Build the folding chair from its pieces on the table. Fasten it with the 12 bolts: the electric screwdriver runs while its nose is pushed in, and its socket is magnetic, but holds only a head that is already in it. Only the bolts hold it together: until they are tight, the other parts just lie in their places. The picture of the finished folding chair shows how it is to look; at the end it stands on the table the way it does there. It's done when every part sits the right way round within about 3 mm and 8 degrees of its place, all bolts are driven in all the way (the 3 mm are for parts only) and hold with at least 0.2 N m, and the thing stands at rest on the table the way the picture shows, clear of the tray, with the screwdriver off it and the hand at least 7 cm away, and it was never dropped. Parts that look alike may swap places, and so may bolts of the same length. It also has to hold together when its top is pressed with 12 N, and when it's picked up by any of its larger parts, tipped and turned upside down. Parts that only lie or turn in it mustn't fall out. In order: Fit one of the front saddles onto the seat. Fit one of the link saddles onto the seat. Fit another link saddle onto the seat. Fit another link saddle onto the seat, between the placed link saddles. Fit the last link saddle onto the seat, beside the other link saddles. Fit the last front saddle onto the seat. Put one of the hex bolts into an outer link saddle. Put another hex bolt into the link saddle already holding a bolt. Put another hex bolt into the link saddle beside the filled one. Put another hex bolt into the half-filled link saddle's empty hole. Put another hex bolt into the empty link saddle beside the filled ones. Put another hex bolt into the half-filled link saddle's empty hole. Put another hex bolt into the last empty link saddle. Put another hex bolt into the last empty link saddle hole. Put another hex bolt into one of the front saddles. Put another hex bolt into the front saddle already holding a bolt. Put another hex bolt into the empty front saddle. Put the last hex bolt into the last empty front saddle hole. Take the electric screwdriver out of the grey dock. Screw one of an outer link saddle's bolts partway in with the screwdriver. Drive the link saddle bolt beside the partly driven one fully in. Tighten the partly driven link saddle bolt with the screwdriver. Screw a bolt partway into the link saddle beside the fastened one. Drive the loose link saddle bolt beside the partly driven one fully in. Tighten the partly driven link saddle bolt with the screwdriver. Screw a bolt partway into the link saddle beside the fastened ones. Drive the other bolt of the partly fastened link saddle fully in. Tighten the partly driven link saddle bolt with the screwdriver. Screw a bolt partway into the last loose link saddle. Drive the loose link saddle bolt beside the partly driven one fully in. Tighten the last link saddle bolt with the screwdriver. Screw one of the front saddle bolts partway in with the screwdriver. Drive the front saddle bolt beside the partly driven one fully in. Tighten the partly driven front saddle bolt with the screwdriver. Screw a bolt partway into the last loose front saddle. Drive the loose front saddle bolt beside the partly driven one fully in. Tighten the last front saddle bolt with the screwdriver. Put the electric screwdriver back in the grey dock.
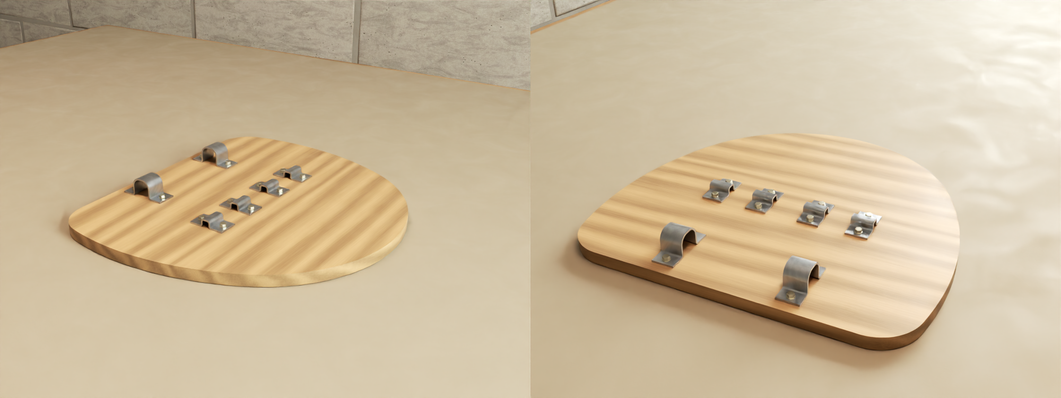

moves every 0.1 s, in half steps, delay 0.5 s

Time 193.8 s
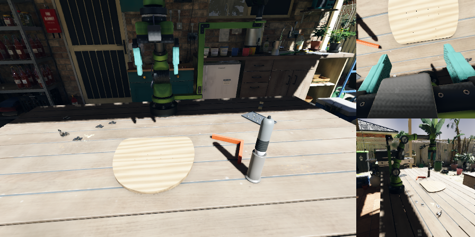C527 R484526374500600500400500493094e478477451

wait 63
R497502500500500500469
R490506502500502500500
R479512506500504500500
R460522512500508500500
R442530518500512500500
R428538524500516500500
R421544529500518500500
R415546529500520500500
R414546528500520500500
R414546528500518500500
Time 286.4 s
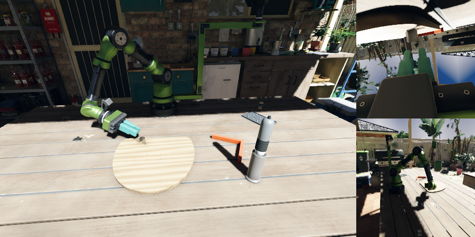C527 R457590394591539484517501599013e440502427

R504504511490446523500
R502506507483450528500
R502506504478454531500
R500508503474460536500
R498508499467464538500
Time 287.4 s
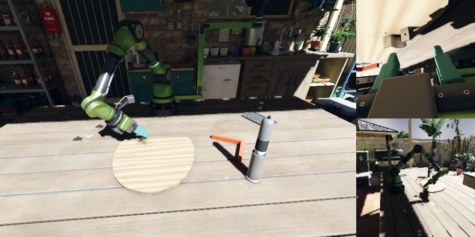C527 R460593399543578544428501569063e459494425

R498500487448490532500
R498500487447490533500
R499498486452492530500
R501496487459494525500
R501496490470496516500
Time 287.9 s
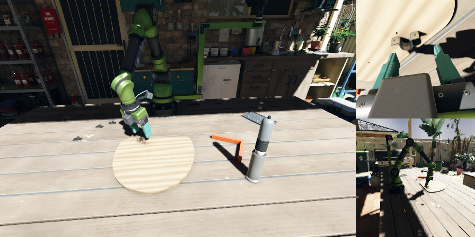C527 R460594397505600507415500553063e471481441

R502498494481496510500
R501498496490498505500
hold
hold
hold
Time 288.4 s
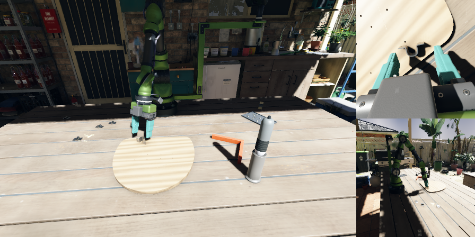C527 R460593394485595472412500547063e478476454

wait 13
R500502500500500500496
R503506503
R505512504500498500500
R505518504500496500500
R505522504
R503522500498498499496
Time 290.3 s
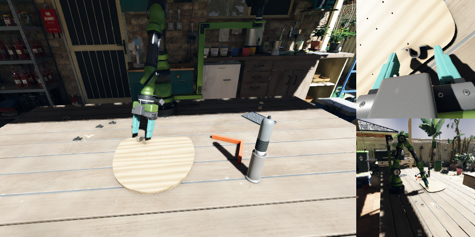C527 R460593393483593468412500547063e480475455

R500518497
R497512497500500500496
R498506499
R498502499500500500496
hold
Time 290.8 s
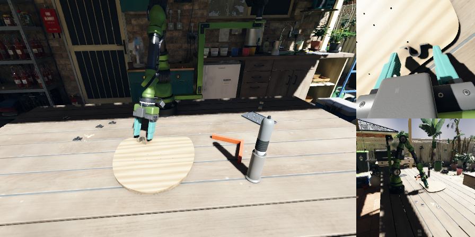C527 R461598394484593468411500545055e481477450

R500500500500500500496
hold
R500500500500500500496
hold
R500500500500500500496
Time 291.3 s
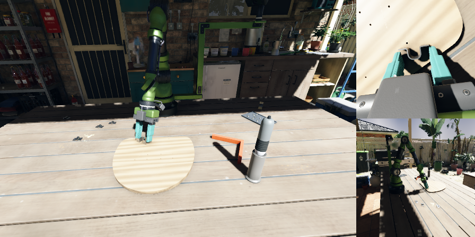C527 R461600394484593468411500545047e481478448

hold
R500500500500500500496
hold
R500500500500500500496
hold
